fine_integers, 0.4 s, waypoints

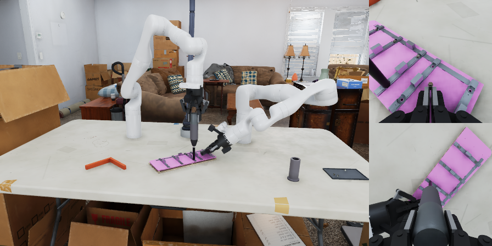R 403 75 229, 0 0 -100, -26 -97 0, 37. L 346 125 39, -20 -77 -61, -97 26 0, 2. Camera 1583 190 542, -95 -13 -28, -13 99 0
40299,7464,22870,31138,-4125,-55,3711,34641,12540,3927,14153,-18424,6980,162

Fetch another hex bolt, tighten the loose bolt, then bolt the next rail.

39797,6919,25737,31142,-4129,-47,0,34637,12543,3542,14204,-18441,6925,0
